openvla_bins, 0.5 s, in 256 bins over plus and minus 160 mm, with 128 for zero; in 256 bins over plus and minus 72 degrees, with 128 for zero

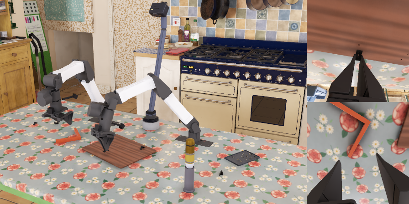R -466 103 1965, 4 92 39, 88 15 -45, 75. L -231 227 1832, -24 97 5, 72 22 -66, 11. Camera 1600, -1 -95 -32

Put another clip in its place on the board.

128 128 128 128 128 128 255 130 139 132 128 128 127 27
